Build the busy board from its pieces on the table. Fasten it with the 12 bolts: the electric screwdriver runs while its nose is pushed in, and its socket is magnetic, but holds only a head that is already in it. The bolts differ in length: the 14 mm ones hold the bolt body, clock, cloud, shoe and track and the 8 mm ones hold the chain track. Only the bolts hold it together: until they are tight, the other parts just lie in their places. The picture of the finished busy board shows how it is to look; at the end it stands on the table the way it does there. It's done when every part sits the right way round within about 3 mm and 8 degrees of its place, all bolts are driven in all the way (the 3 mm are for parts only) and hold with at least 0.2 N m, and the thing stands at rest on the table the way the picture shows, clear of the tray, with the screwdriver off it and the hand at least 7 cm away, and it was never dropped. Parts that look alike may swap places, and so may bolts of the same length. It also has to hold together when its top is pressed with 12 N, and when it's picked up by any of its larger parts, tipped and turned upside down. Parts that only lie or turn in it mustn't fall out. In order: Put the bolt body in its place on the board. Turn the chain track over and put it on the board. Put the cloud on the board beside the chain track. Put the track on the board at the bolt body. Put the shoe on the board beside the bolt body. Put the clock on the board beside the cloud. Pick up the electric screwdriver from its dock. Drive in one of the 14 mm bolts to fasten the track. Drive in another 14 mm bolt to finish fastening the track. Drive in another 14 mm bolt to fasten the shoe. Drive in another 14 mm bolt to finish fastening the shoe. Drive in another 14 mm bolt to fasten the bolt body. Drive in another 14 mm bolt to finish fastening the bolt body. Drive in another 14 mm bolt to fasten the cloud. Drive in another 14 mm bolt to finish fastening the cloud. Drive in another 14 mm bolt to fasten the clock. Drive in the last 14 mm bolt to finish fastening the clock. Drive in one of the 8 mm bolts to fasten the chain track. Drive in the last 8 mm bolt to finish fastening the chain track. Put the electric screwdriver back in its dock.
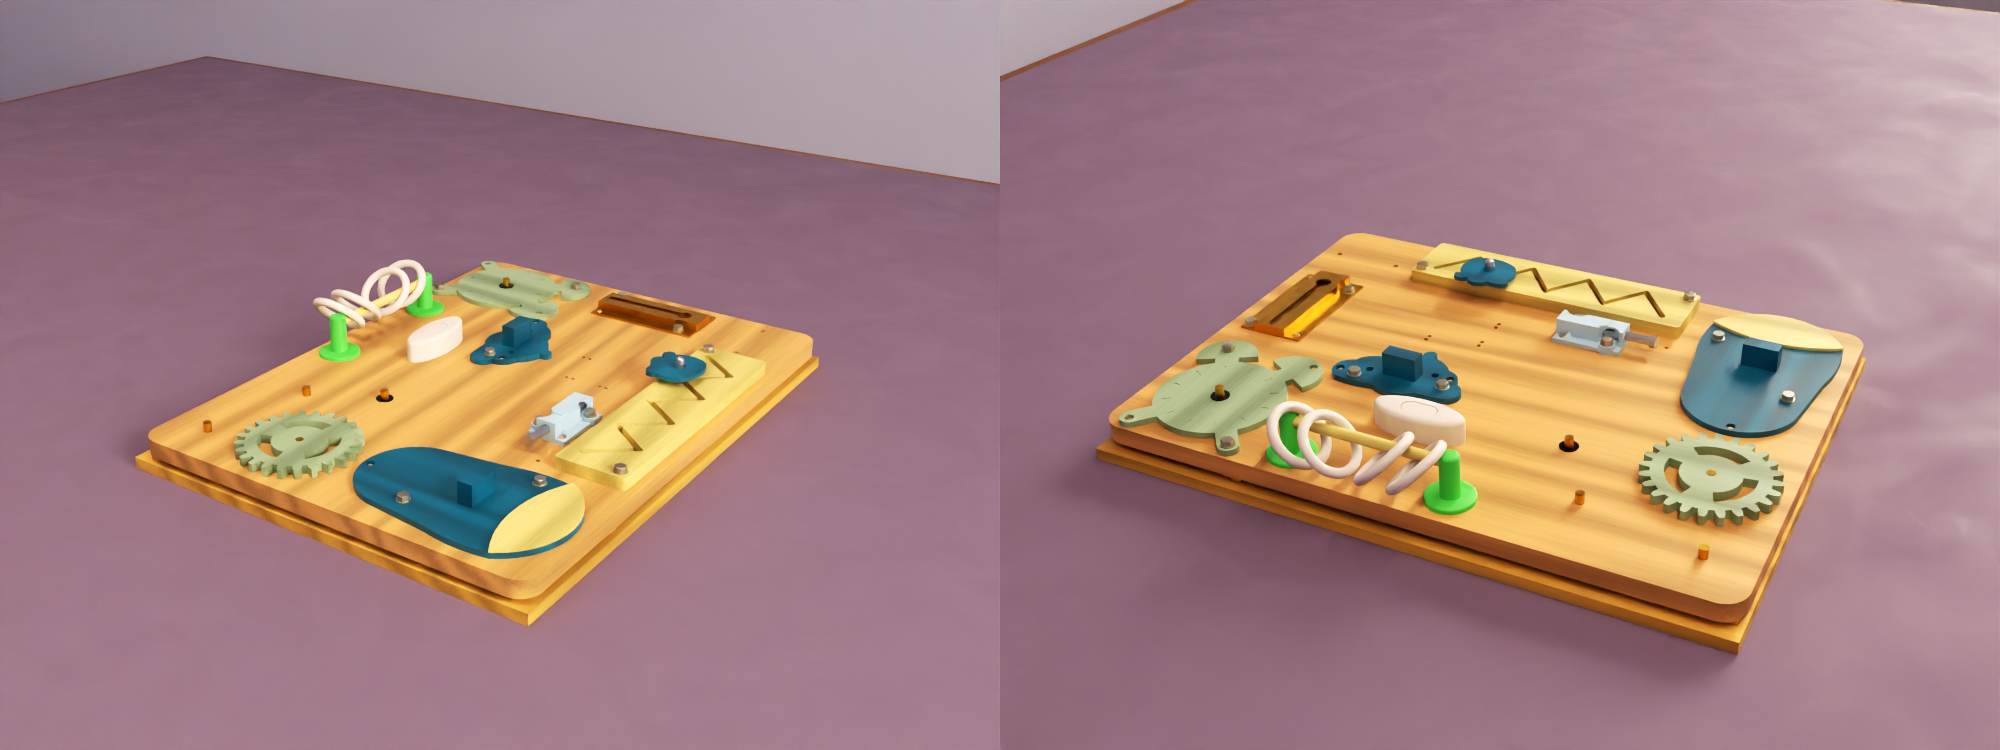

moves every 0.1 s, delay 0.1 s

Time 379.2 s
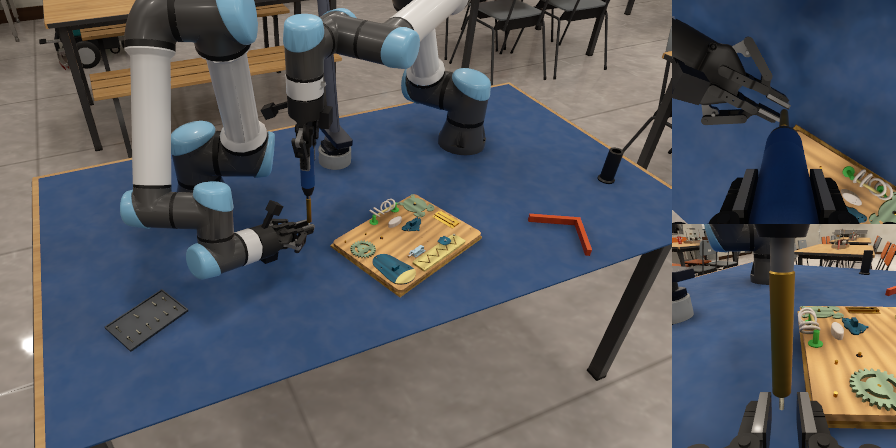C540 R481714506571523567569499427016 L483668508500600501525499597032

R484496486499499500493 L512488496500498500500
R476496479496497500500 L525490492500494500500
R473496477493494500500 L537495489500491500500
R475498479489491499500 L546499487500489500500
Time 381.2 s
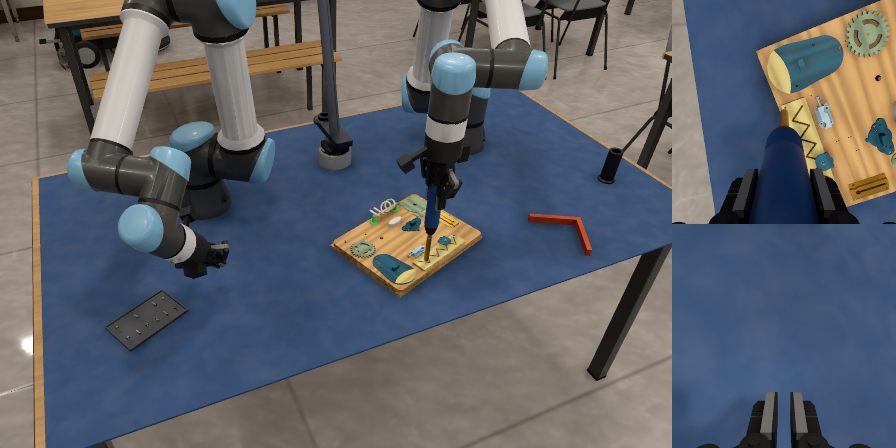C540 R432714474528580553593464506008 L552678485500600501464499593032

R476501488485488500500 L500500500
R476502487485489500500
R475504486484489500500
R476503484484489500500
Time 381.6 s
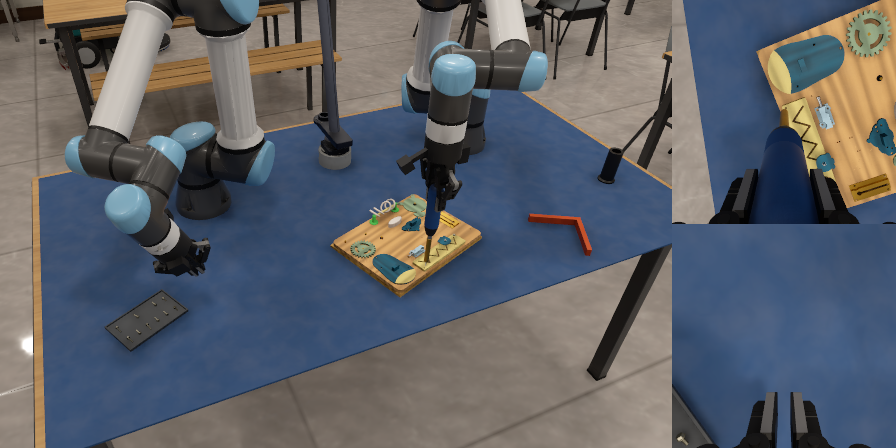C540 R421714469520590538590468529008 L552678484500600501464499593032

R477503482485488500500
R479502481485488500500
R481503480485489500500
R483503479484489500500
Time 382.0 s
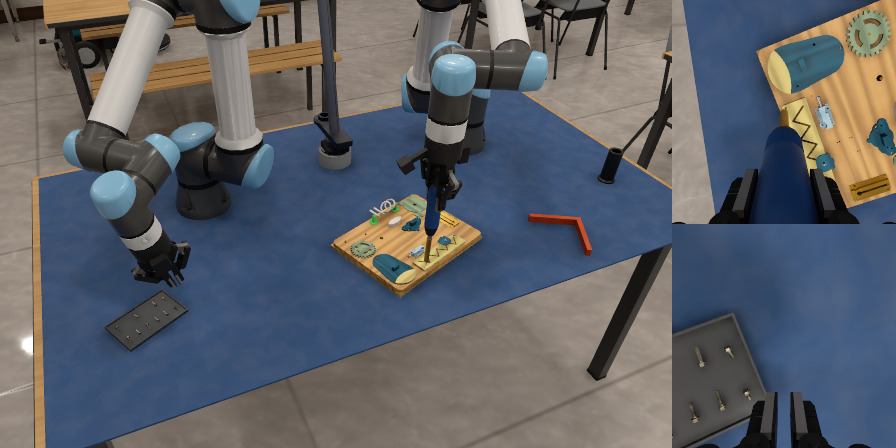C540 R411716462516597520583476551008 L552678484500600501464499593032

R485505478484489500500
R487507477484489500500
R490510477486489500500
R490512477487491500500
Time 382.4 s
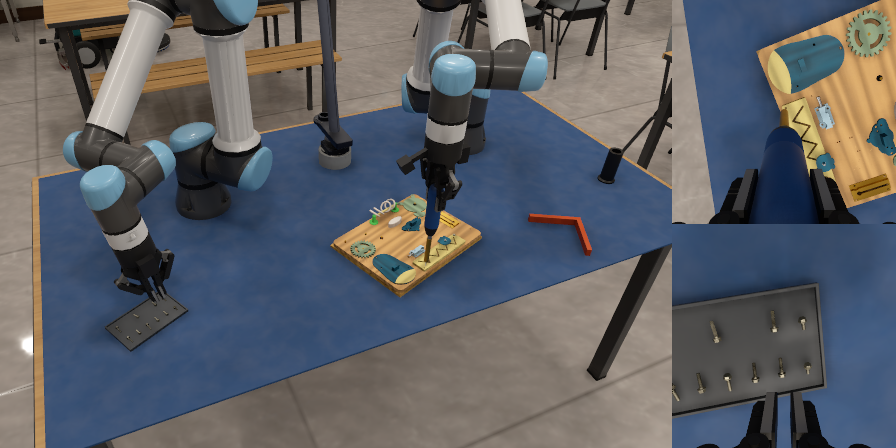C540 R403718451514599498572491569008 L552678484500600501464499593032

R492512481490493499500
R496512487494496500500
R499510493497499500500
R500508497
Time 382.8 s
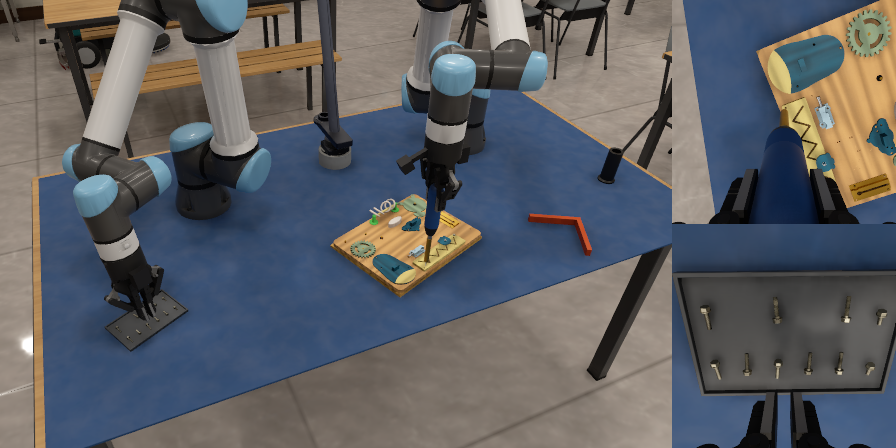C540 R400722444515598488565499576008 L552678484500600501464499593032

R500505499499500500500
hold
hold
hold
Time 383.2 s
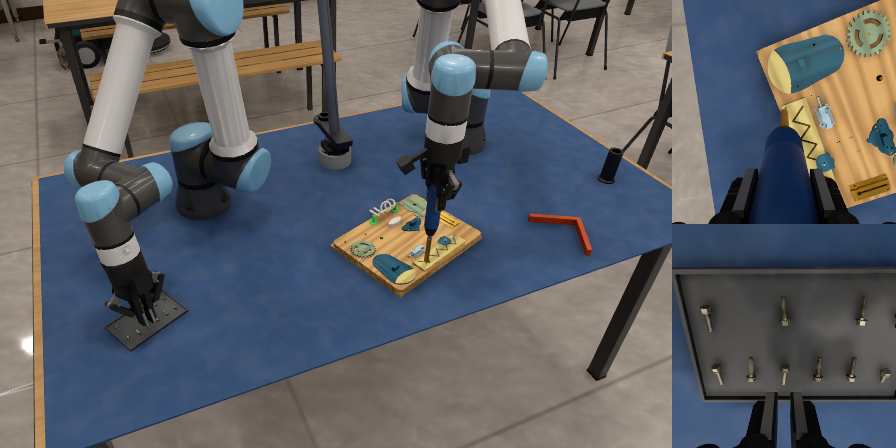C540 R400725443515598487565500576008 L552678484500600501464499593032

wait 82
L499499501
L499501502
L499503502
L499504501
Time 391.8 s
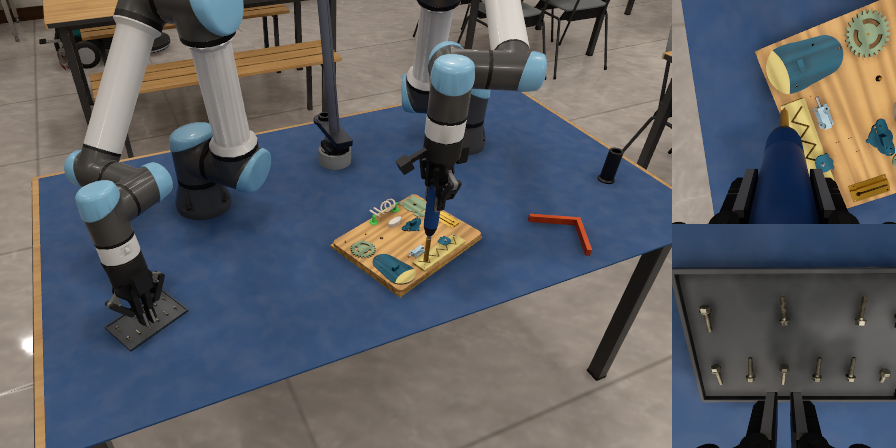C540 R400725443515598487565500576008 L552679485500600501464499593032

L499503500
L500503500
L500503500
L500504500
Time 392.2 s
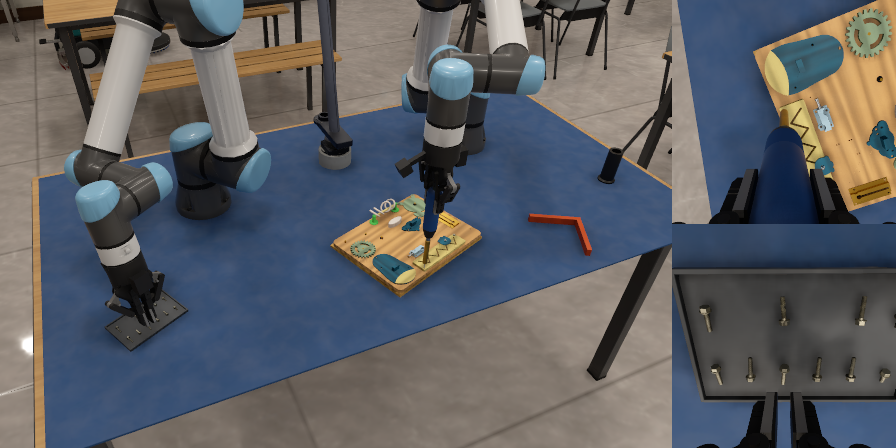C540 R400725443515598487565500576008 L551681485500600501464499593032

L500505500
L500505500
L500505500
L500504500
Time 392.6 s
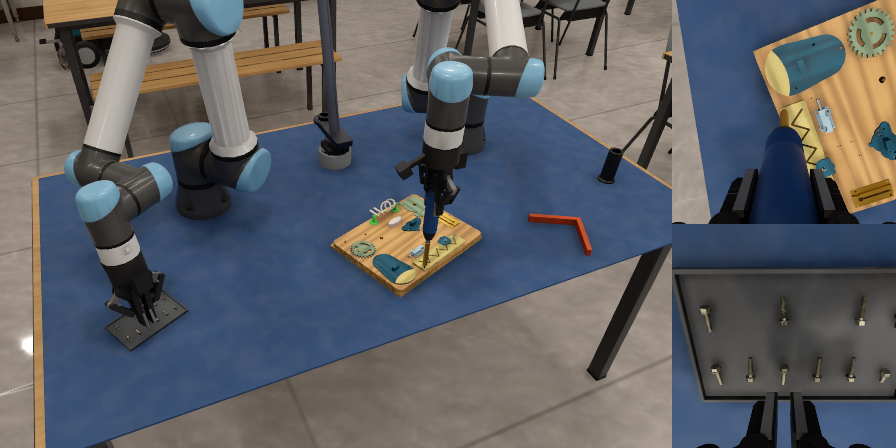C540 R400725443515598487565500576008 L551682485501600501464499593032

L500502500
L501504500500500501500
L501505501
L501505501
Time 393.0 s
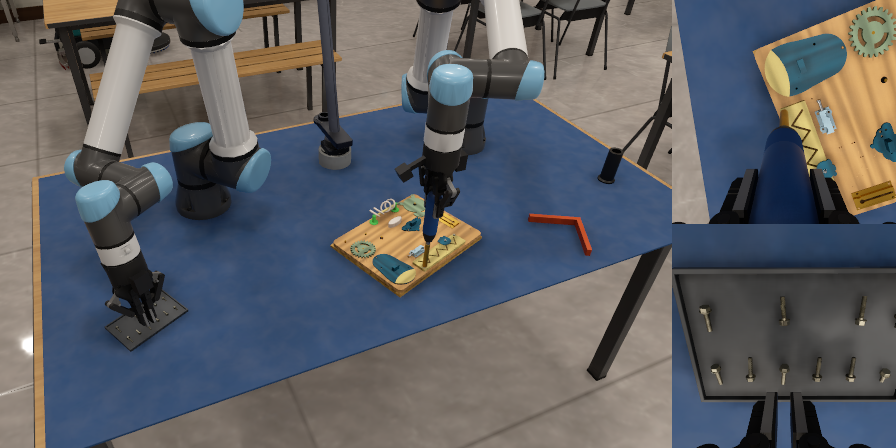C540 R400725443515598487565500576008 L552683485500600501464499593032

L500505500
L500505500
hold
hold
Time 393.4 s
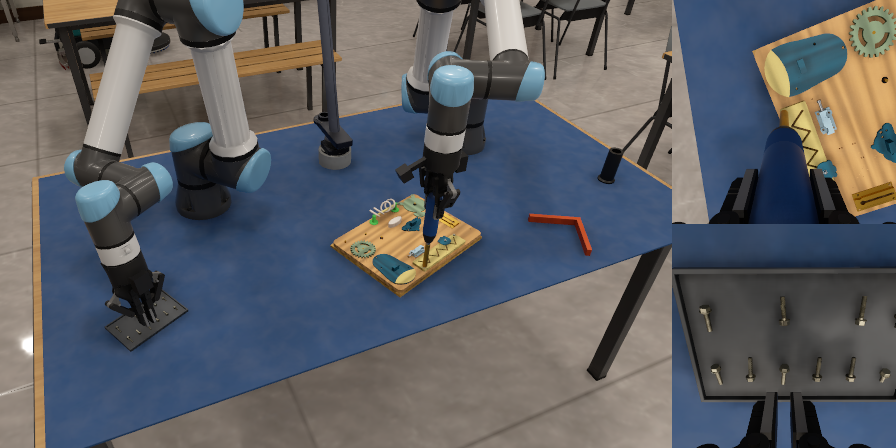C540 R400725443515598487565500576008 L552684485500600501464499593032

hold
hold
L500505500
hold
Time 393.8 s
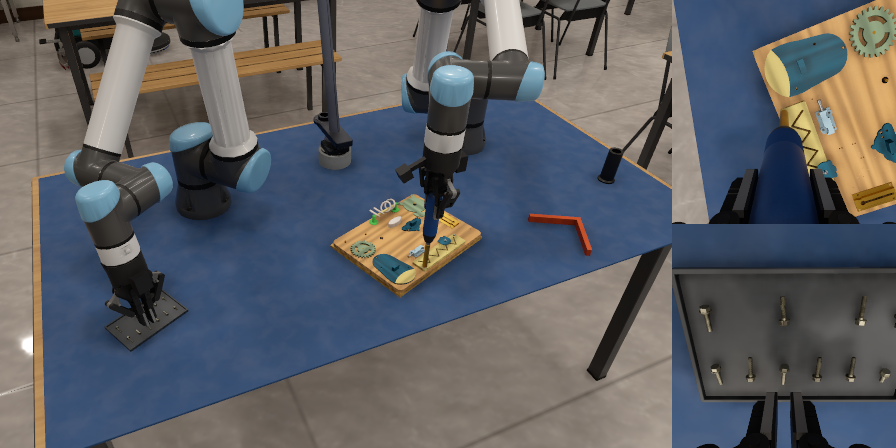C540 R400725443515598487565500576008 L552684485500600501464499593032

hold
R500502500 L500505501
R500505500
R501507500
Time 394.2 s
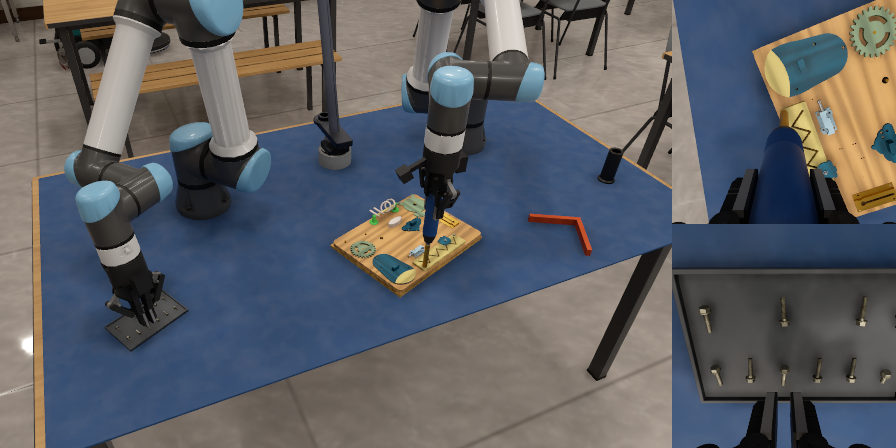C540 R400725443515598487565500576008 L552684485500600501464499593032

R501508500
R500507500
R499505500 L500505500
R499504500
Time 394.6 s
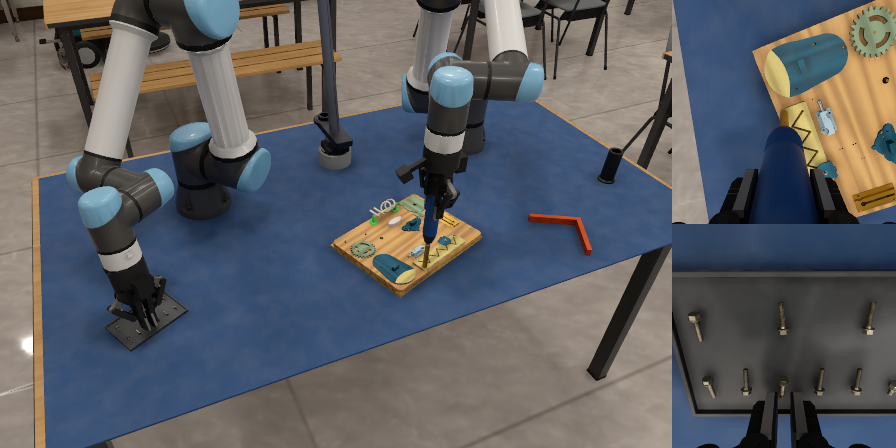C540 R400728443515598487565500576008 L552684485500600501464499593032

hold
R500502500
R500501500500500500503
R500500500500500500503 L500505501
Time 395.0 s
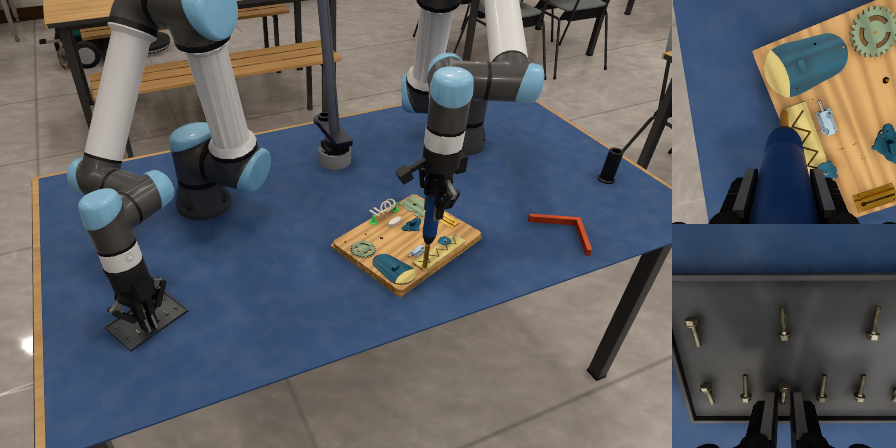C540 R400730443515598487565500576008 L552684485500600501464499593032

R500500500500500500497
R500500500500500500497
L500505500
R500501500500500500497
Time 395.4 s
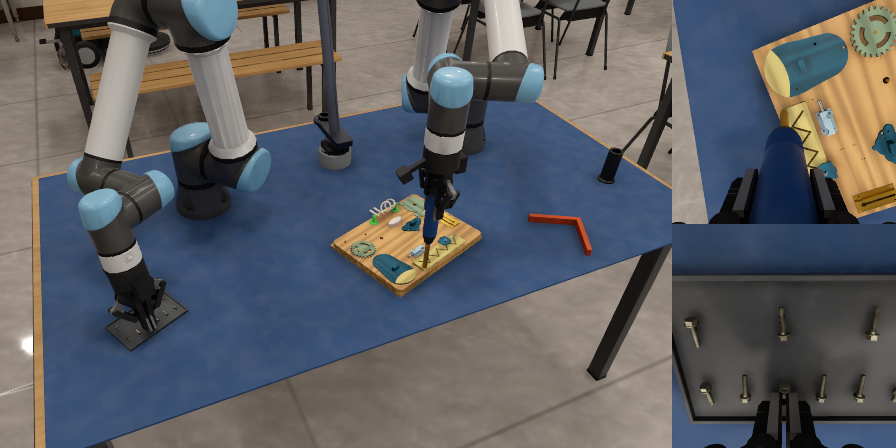C540 R400729443515598487565500576006 L552685485500600501464499593032

hold
R500501500
hold
L500505500
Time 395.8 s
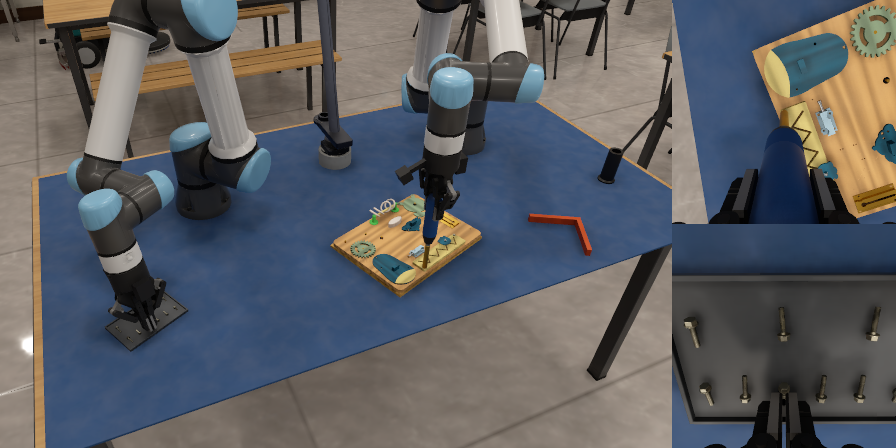C540 R400730443515598487565500576002 L552685485500600501464499593032

hold
hold
hold
L500505501
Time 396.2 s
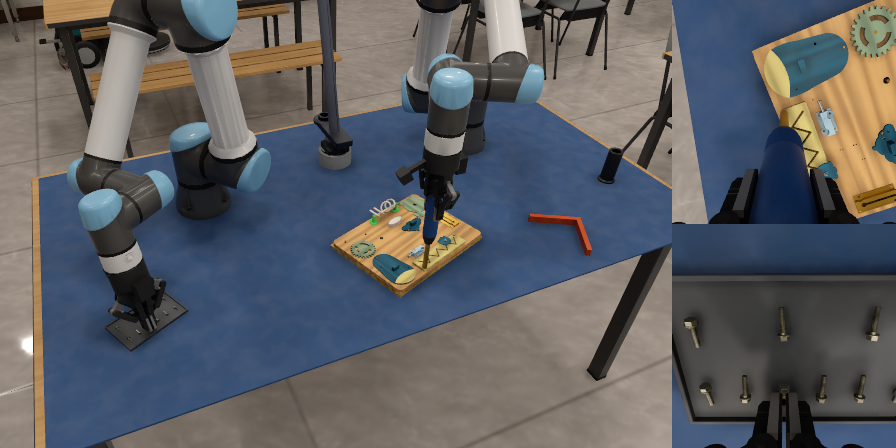C540 R400730443515598487565500576002 L552685485500600501464499593032

hold
hold
hold
L500505500
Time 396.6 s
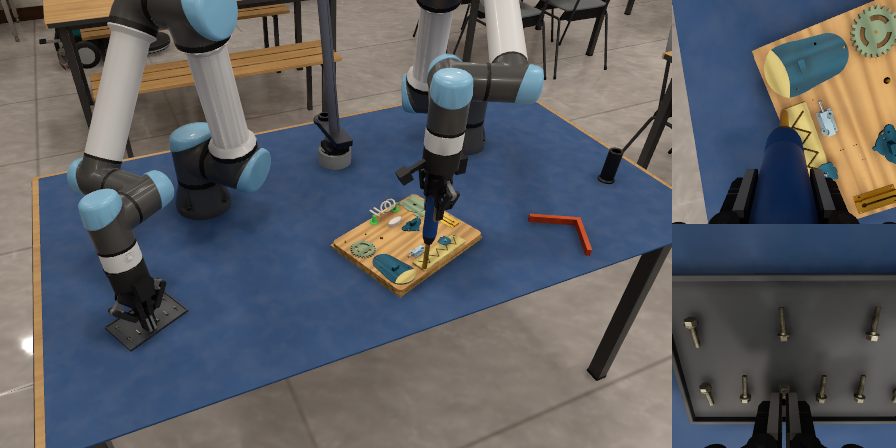C540 R400730443515598487565500576002 L552685485500600501464499593032

hold
hold
hold
hold
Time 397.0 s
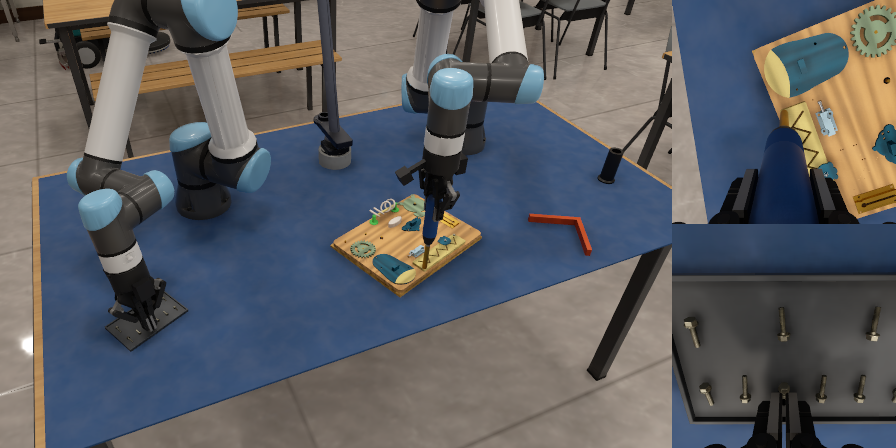C540 R400730443515598487565500576002 L552685485500600501464499593032

hold
hold
hold
hold
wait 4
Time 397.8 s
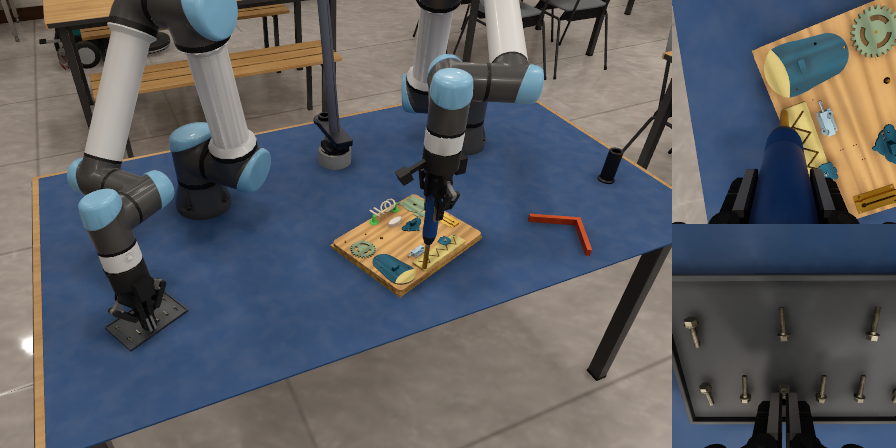C540 R400730443515598487565500576002 L552685485500600501464499593032

hold
hold
hold
hold
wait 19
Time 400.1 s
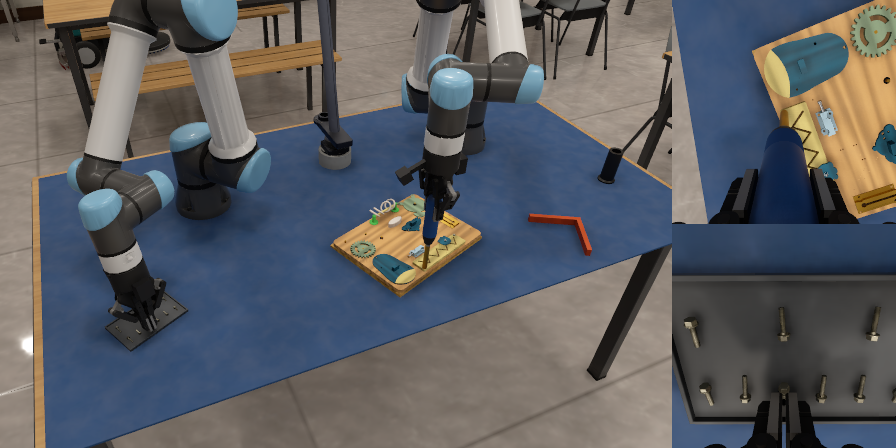C540 R400730443515598487565500576002 L552685485500600501464499593032

hold
hold
hold
hold
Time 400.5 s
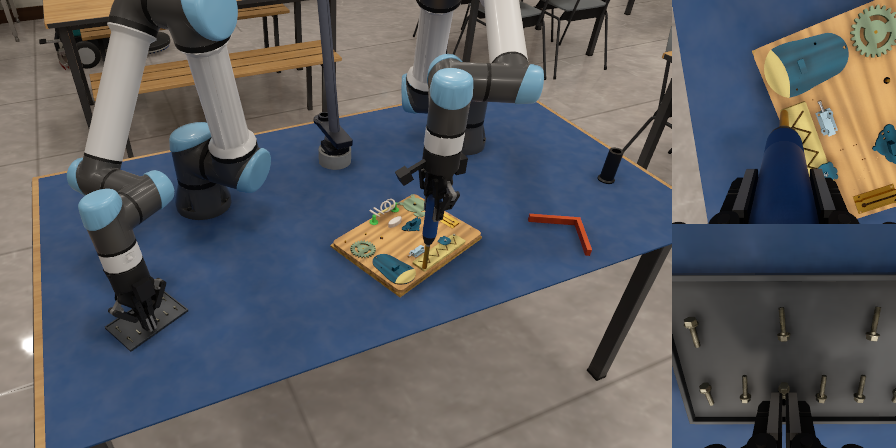C540 R400730443515598487565500576002 L552685485500600501464499593032

hold
hold
hold
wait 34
R500496500 L500499500
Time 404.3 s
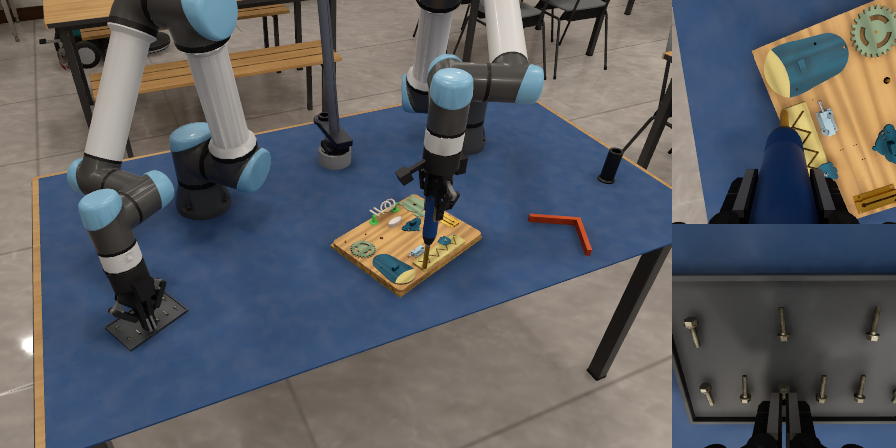C540 R400730443515598487565500576002 L552685485500600501464499593032

R501489501 L500492500
R508482507504503500500 L498479501
R516480514508507500500 L495465503
R520484518511510501500 L483461506
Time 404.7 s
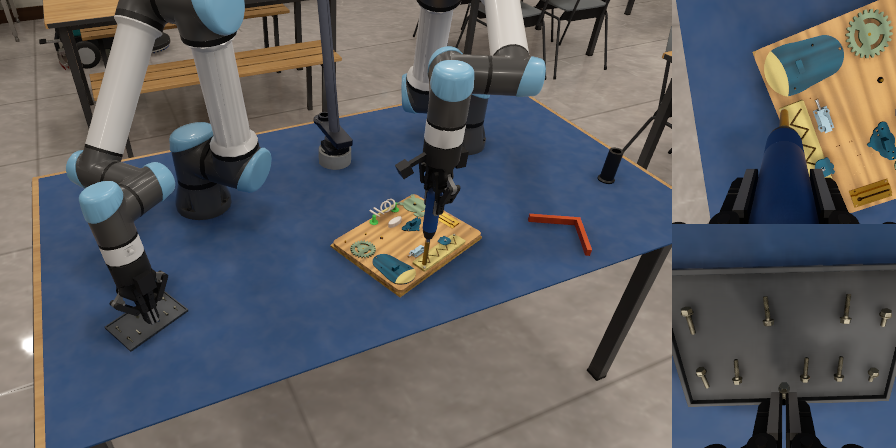C540 R403724445515598490568497574002 L551679485500600501464499593032

R522489520514512501500 L468468509
R522493520515512500500 L458477512
R523495520515512500500 L455484515
R523496519515512500500 L455488516
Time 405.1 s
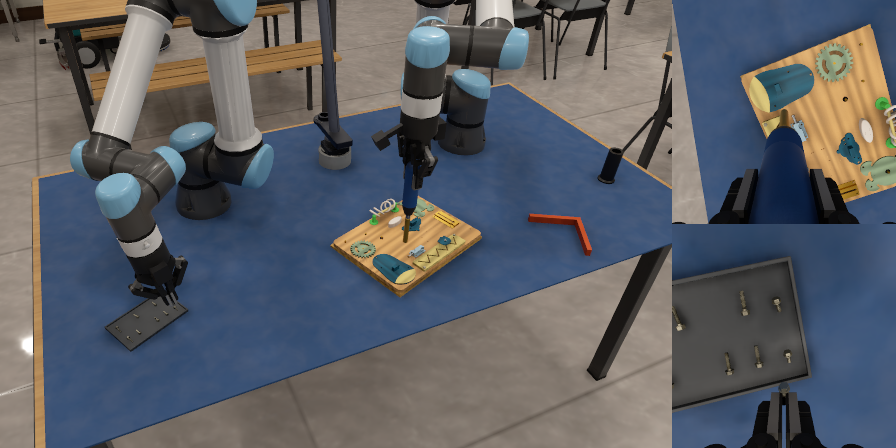C540 R412720454514599507579485559002 L537667490500600501464500593032

R523497519515512500500 L456490515
R523498517515512500500 L455491515
R524498516515512500500 L452491515
R525497517515512500500 L453493515
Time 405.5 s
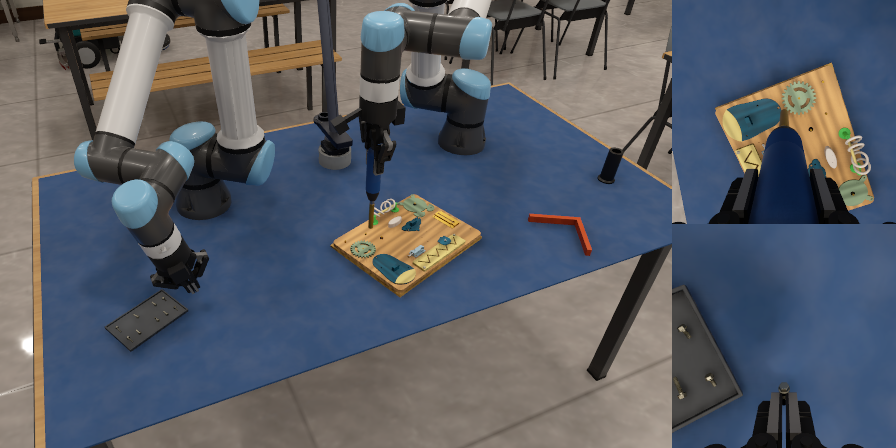C540 R423719461516595525589475539002 L517662497500600501464500593032

R526498518515513500500 L454496516
R526498518515513500500 L453497516
R526498518515512500500 L451499516
R525497516514512500500 L457502513
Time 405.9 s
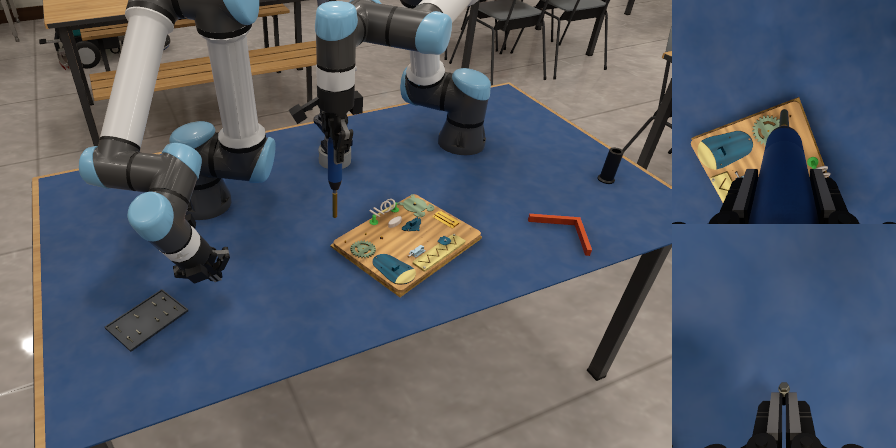C540 R434717469522588541594469515002 L496661505500600501464499593032

R525496516514512500500 L466506511
R525497517515512500500 L480508507
R526500518515513500500 L492508502
R526501519515513500500 L499507499
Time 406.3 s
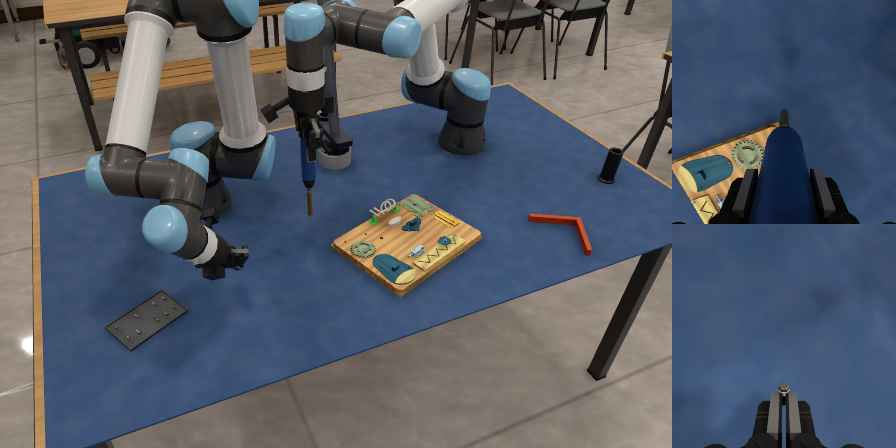C540 R445716476530579554595469492002 L484664509500600501464499593032

R525499519514512500500 L501505499
R524498519514513499500 L501502499
R523499519515513499500
R523499519515513500500
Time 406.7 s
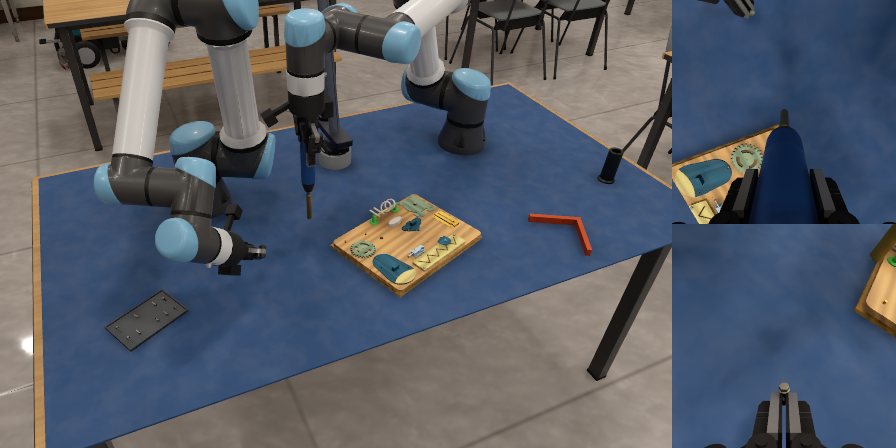C540 R456716485541566563591474468002 L484666509500600501464499593032

R524498518514513500500
R523498518514513500500
R522499519515512500500
R522498521515512500500
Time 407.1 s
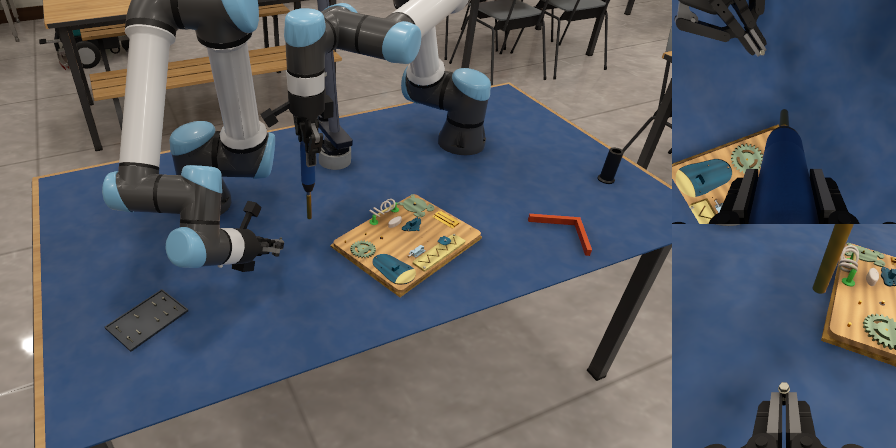C540 R466715493553553567583483447002 L484666509500600501464499593032

R523497521514513500500
R521497520512512500500
R519498519511510500500
R515499515508507500500
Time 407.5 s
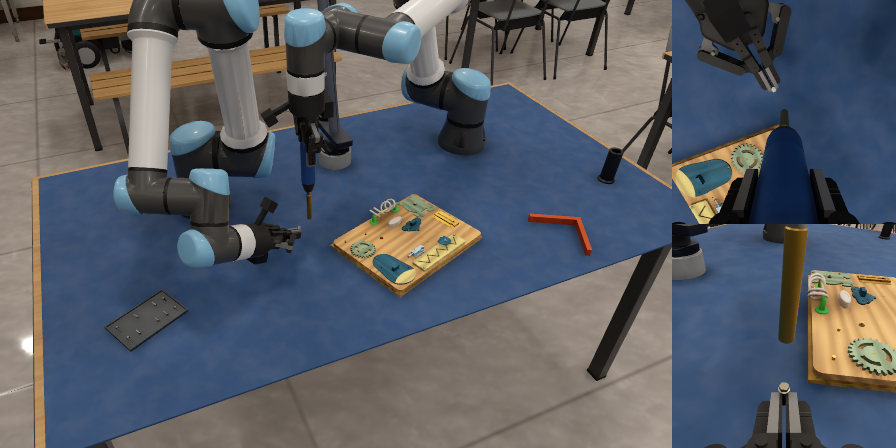C540 R476714501564540566573496431002 L484666509500600501464499593032

R511501511504504500500
R507501508502503499500
R504501506
R502500502
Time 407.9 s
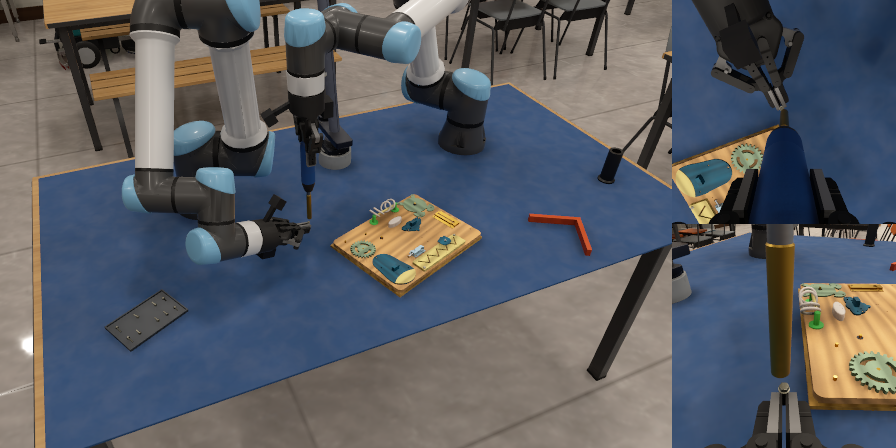C540 R481714506568535564568500427002 L484666509500600501464499593032

hold
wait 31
L500500499
L500501498
L500502498
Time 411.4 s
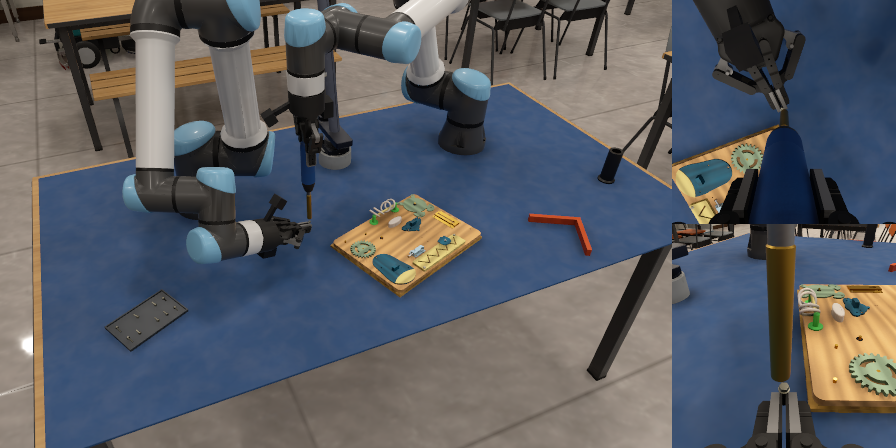C540 R481714506569535564568500427002 L484666509500600501464499593032

L500502499
L500503499
L500503500
L500501500500501500500
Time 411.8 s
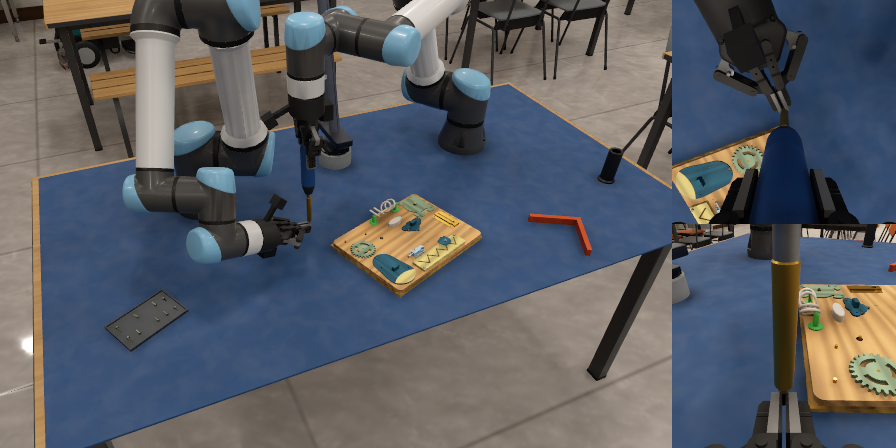C540 R481714506569535564568500427002 L484668508500600501464499593032

L500500501500504500500
L501500501500508500500
L500500500500512500500
L500499499500515500500
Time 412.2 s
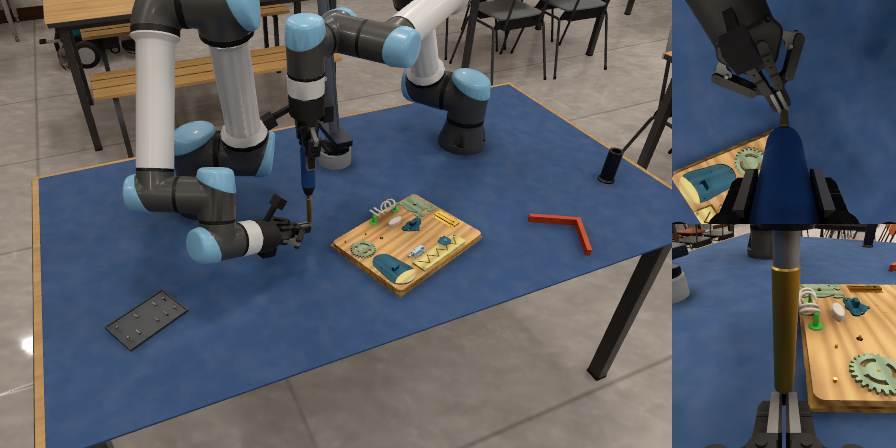C540 R481714506569535564568500427002 L484668508500600501470499595032

L499499499500516500500
L498499499500516500500
L498500500500517500500
L500499501500522501500
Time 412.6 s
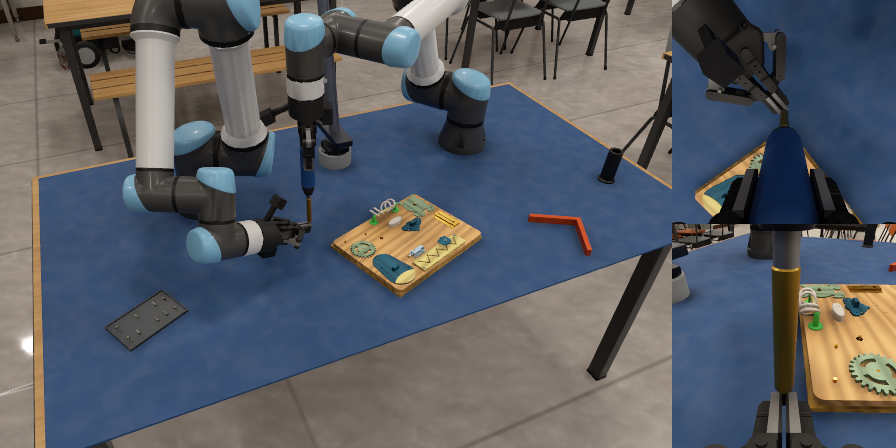C540 R481714506569535564568500427002 L483668508500600501493499600032

L500499501500532501500
L500499500500540501500
L499500500500543500500
L499499500500545500500
